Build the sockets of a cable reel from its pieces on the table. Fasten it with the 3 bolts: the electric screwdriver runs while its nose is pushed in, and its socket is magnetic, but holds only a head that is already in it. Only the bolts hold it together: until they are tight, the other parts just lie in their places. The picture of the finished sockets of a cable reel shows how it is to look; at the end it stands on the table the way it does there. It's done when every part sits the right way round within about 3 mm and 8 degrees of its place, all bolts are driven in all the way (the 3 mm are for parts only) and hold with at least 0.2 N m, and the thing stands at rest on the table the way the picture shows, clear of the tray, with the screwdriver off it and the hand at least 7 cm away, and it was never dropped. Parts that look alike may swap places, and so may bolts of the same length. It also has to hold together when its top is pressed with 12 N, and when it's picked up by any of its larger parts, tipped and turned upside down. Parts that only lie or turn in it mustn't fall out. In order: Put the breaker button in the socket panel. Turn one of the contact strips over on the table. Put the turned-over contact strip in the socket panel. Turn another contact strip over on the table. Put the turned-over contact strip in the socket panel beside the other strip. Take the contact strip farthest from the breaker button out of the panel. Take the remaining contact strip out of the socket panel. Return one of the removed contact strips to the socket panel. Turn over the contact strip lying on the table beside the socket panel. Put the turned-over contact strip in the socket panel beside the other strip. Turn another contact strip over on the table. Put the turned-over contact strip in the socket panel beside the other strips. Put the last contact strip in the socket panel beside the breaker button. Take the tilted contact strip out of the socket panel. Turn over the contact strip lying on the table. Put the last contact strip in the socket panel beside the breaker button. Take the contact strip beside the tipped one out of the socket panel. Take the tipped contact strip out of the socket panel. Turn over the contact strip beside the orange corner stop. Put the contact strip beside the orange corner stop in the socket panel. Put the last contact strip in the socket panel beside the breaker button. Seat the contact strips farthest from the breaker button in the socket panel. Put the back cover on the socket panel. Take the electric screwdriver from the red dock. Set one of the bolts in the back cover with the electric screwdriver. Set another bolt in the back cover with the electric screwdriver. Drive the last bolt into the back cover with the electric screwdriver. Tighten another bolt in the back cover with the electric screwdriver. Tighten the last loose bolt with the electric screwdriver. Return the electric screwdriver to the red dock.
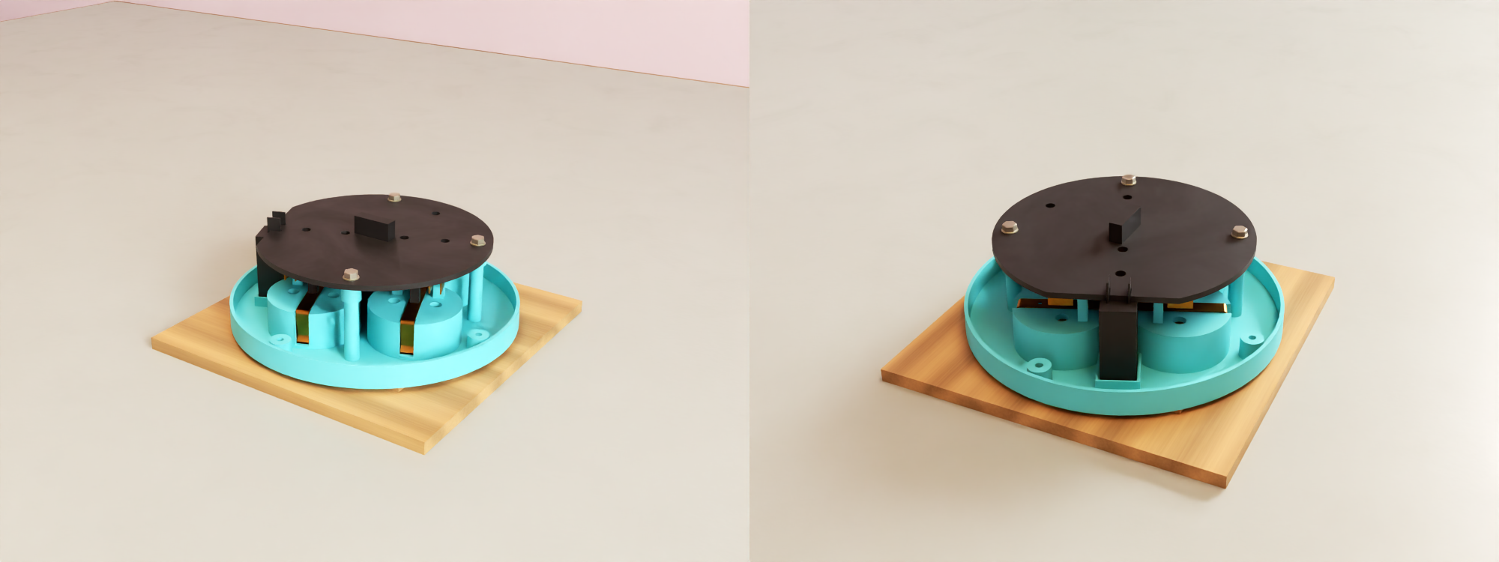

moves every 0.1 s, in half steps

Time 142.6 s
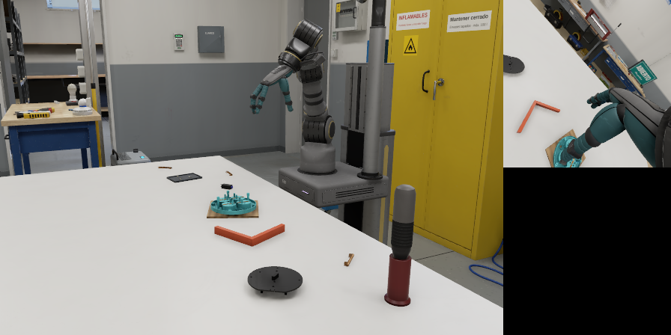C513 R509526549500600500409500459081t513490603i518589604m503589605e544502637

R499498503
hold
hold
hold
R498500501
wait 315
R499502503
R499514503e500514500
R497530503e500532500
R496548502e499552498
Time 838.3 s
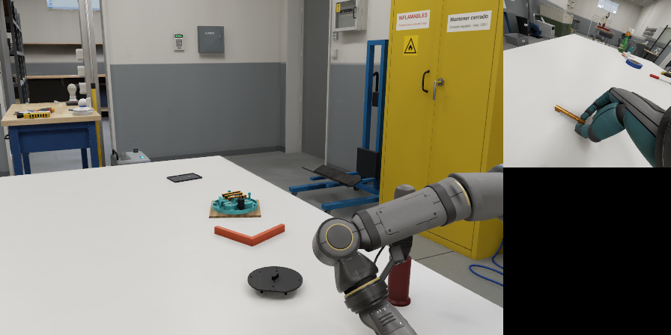C513 R554603389543590509517501401000t513530603i514547604m506537562e602549429

Rt503522491i504479490
Rt501514494i502487494m500500497
Rt501510496i501490496m500500497
Rt501507498i501493498
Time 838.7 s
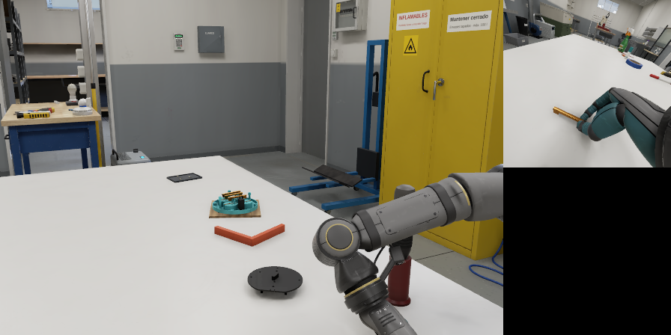C513 R554603389543590509517501401000t513532602i514545603m506537558e602549429

R498498501t501505498i501495498m500500497
Rt501504499i501496498
Rt501505499i501495499m500500497
Rt501504499
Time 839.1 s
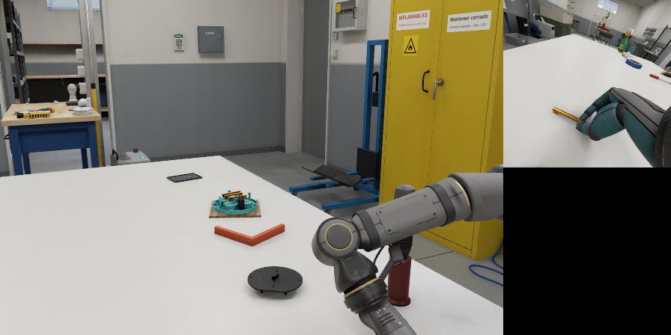C513 R554603389543590509517501401000t513532603i514546604m506537555e601549429

Ri501496499m500500498
Rm500501498
Rt500504499
hold
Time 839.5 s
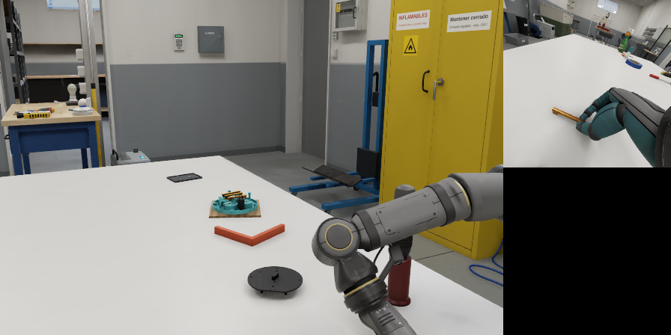C513 R554603389543590509517501401000t513532603i515546604m506538553e601549429

Ri500496499
Rt501504499m500500501
hold
hold
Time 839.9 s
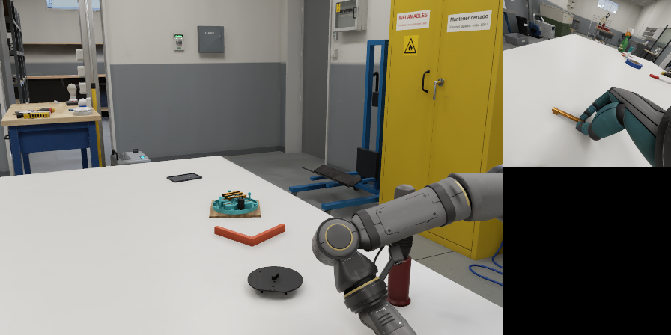C513 R554603389543590509517501401000t513532603i514546605m506538553e601549429

hold
hold
R501496502
R501480502
R501462502
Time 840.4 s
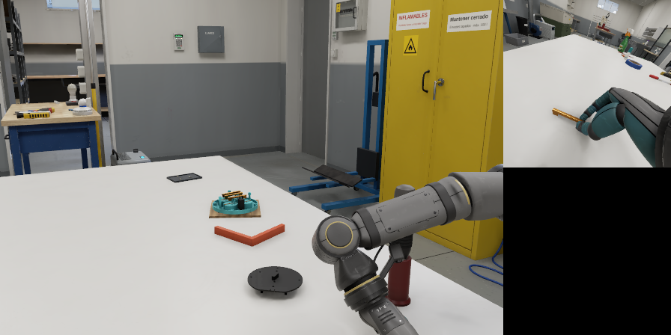C513 R554601389543590509517501401000t513532603i514546605m506538554e602549429

R500440500
R500426500
R499416498
R501418497
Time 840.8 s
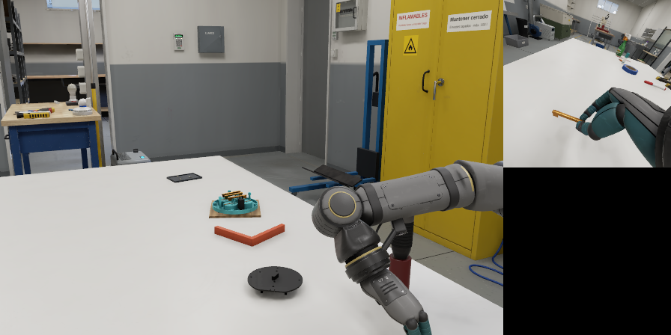C513 R554589389543590509517501401000t513532603i514546605m506538554e602547429

R501432497
R502452499
R501472502
hold
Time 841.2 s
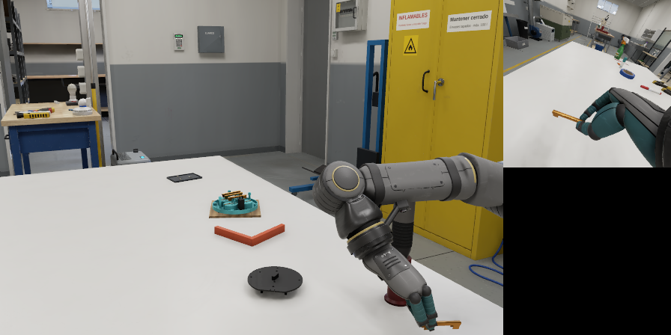C513 R554581389543590509517501401000t513532603i514546605m506538554e602548430

hold
hold
R500500500
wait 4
Ri500495498
hold
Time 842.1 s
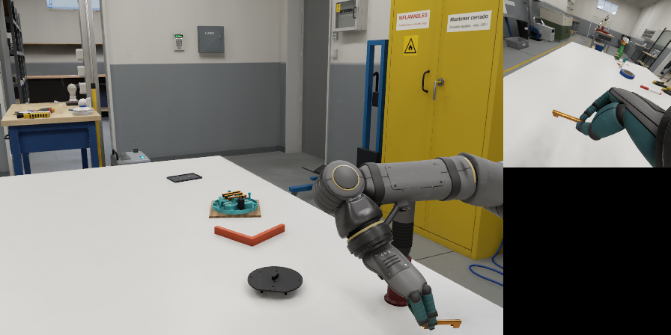C513 R554581389543590509517501401000t513531603i514546605m506538554e602548430

hold
hold
Rt501504499i501496499
hold
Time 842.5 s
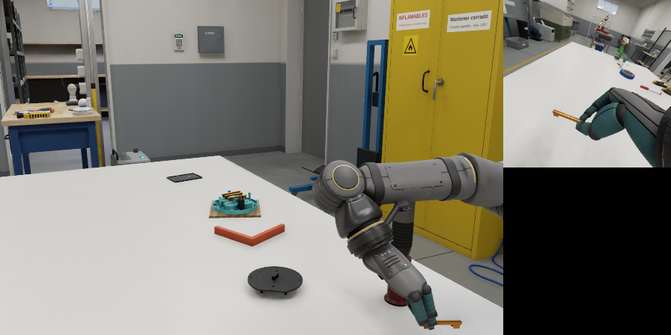C513 R554581389543590509517501401000t513531604i514546604m506538554e602548430

hold
hold
hold
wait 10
Ri500495498
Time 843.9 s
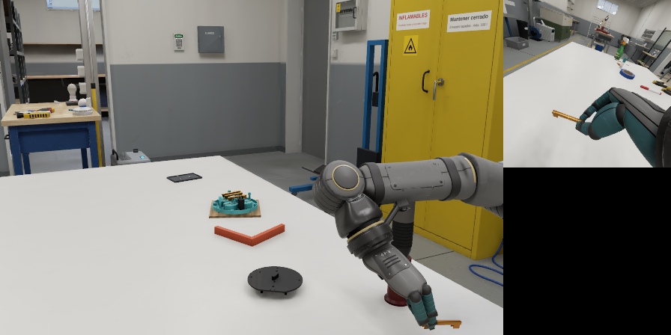C513 R554581389543590509517501401000t513531604i514546605m506538554e602548430

hold
hold
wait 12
R501494502
R506482504
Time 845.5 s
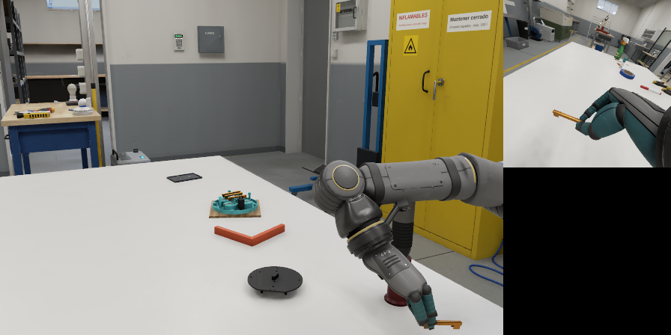C513 R554581389543590509517501401000t513531604i514545604m506538554e602548430

R513466506
R523446508
R527432508
R529424508
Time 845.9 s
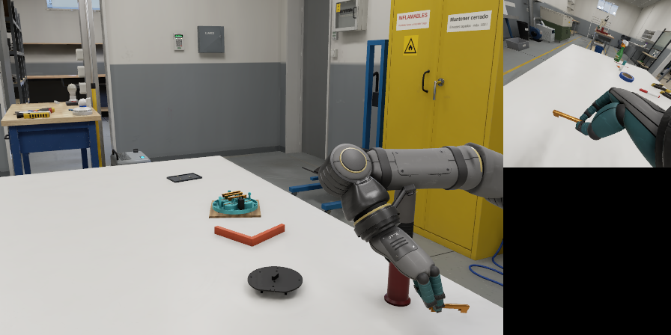C513 R557574390543590509517501401000t513531604i514545604m506538554e604545431

R526430507
R521446504
R514464503
R507480501
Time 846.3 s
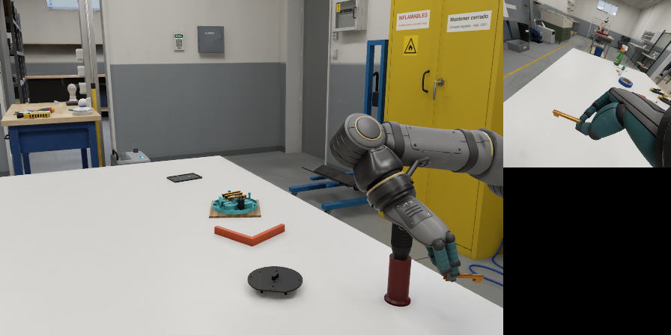C513 R561564391543590509517501401000t513531604i514545604m506538554e607542432

hold
hold
R501500502
Rt500504499
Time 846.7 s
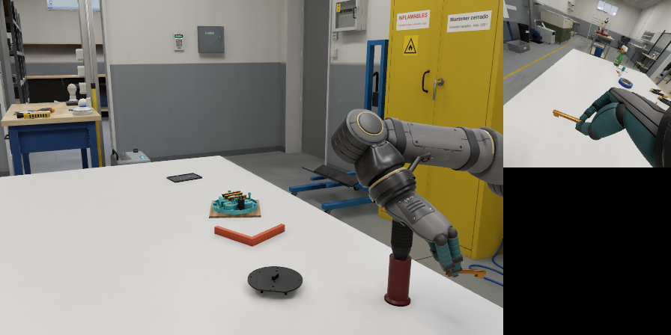C513 R561563391543590509517501401000t513531604i514545604m506538554e607542432

hold
hold
hold
hold
Rt501505499
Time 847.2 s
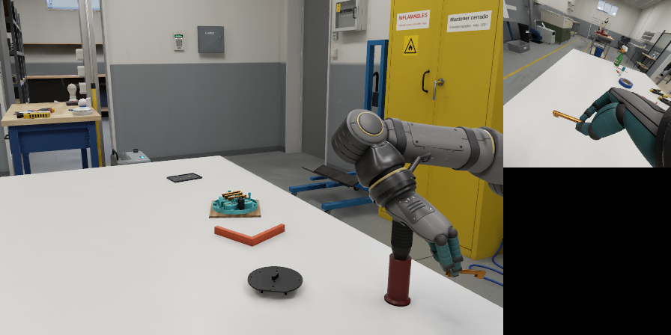C513 R561563391543590509517501401000t513531604i514545604m506538554e607542432

B500495500
B500486500
B500474501
B499463501
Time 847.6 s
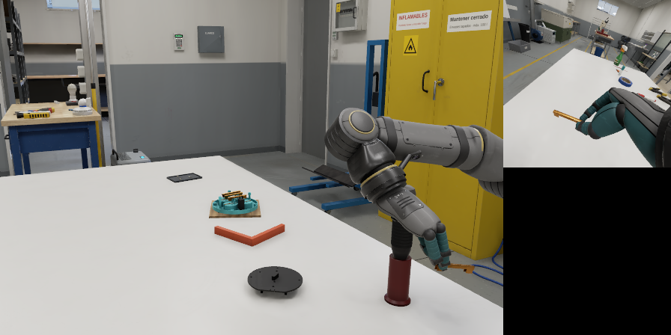C513 R559563397543590509517501401000t513531604i514545604m506538554e605542437

B499453502
R499498503 B499445502
B500439502
B500434502
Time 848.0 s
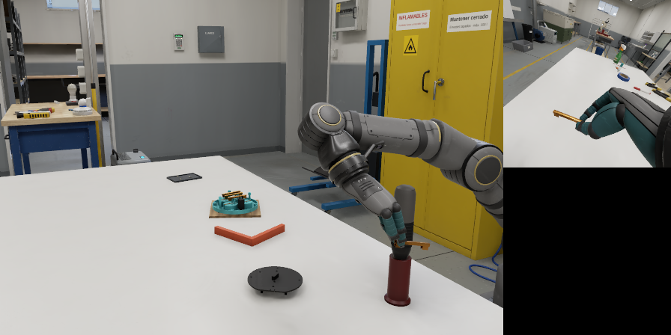C513 R550563419543590509518501402000t513531604i514545604m506538554e597542457

B499431502
B499430502
B499432502
B499435502
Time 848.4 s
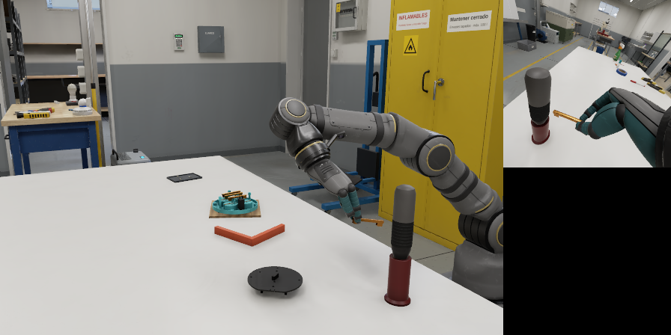C513 R539563445543590509518501402000t513531604i514545604m506538554e586542483

B499440502
B500446501
B500455501
B499465501
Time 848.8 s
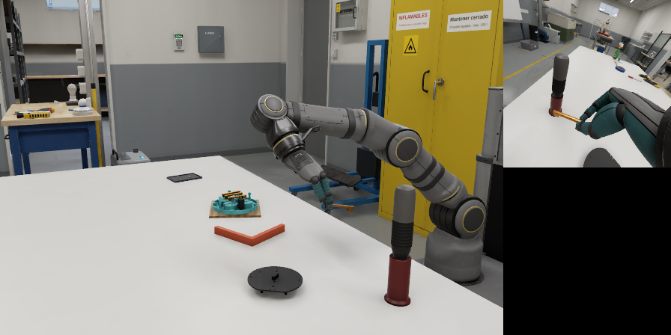C513 R531563464543590509518501402000t513531604i514545604m506538554e577542504

Rt500505498 B499476501
B500487500
hold
hold
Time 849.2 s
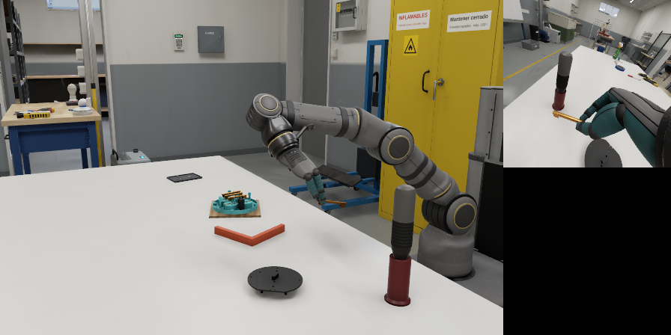C513 R530563468543590509519501402000t513531604i514545604m506538554e575542510

hold
Rt501505499
hold
hold
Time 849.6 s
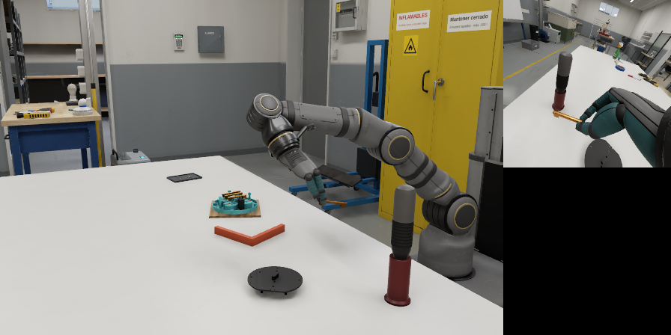C513 R530563468543590509519501402000t513531604i514545604m506538554e575542510

hold
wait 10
R499500507500504500500
R495500519500514500500
R487500538501526502500
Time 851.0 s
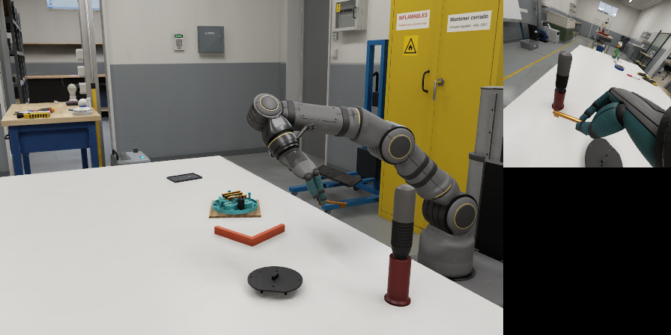C513 R530563469543590508516501401000t513531604i514545604m506538554e576541510

R480498558501542502500
R474498575501554502500
R470496592501564502500
R469496599503568503500
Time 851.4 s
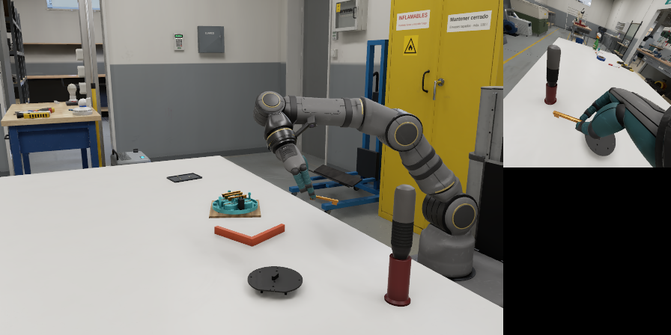C513 R526563480543590497488502401000t513531604i514545604m506538554e582534516

R465498600503570503500
R464500599503572503500
R467500600502572504500
R470498601502572504500
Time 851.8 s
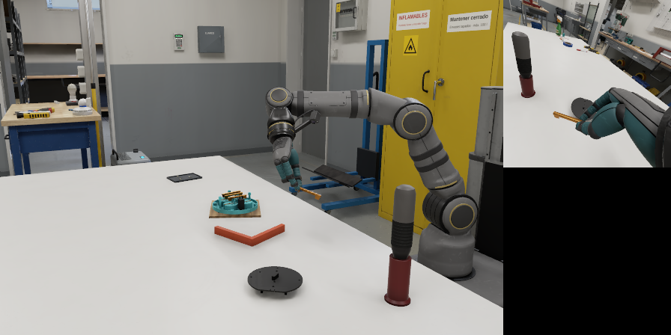C513 R519563496537591481449503414000t513531604i514545604m506538554e590529522

R470496603503570503500
R468494602503570503500
R469494599503570503500
R469498599503572503500
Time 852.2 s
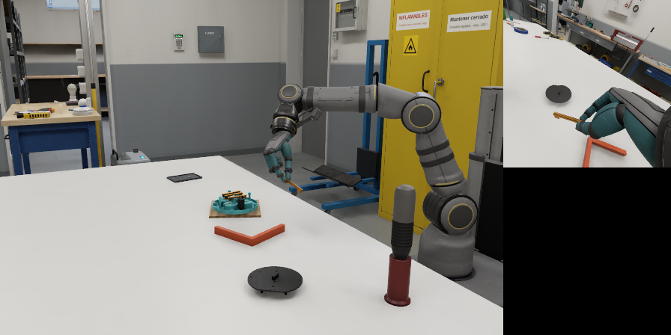C513 R514562512525592469419502441000t513531604i514545604m506538554e597526525

R468502597503572503500
R469504599503572503500
R473502597502570504500
R475502597502570504500
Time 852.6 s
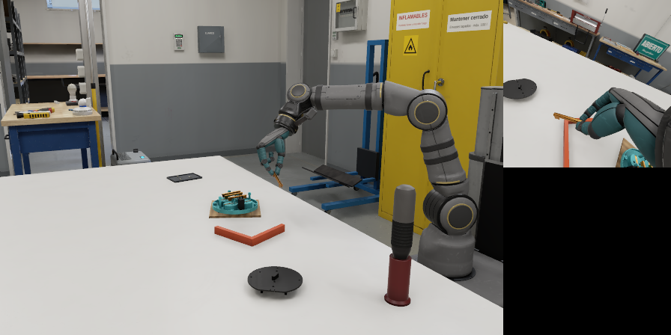C513 R508562529510592463402502479000t513531604i514545604m506538554e602524526

R474502595503572503500
R471502594503572503500
R470498596503572503500
R469496594503570503500
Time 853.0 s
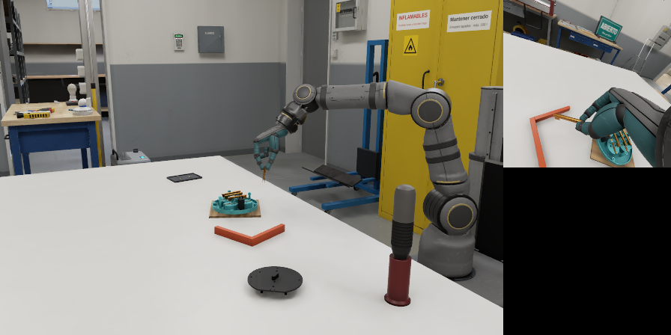C513 R503563545493593463402500520000t513531604i514545604m506538554e604524527

R470496592503572503500
R471500587503572503500
R470502586503572503500
R469508584503570503500
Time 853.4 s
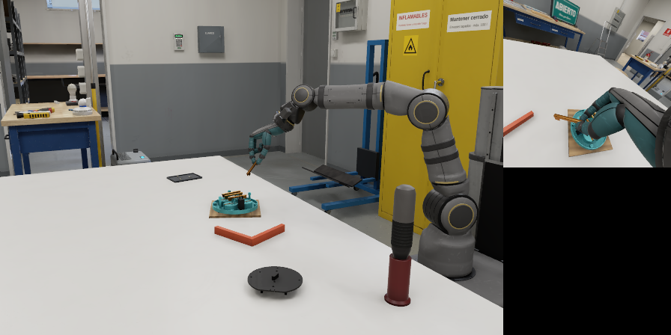C513 R498562561478593470418499558000t513531604i514545604m506538554e602524527

R468522582503572503500
R470546570503568503500
R475578555503560503500e447522470
R484598535503548501500
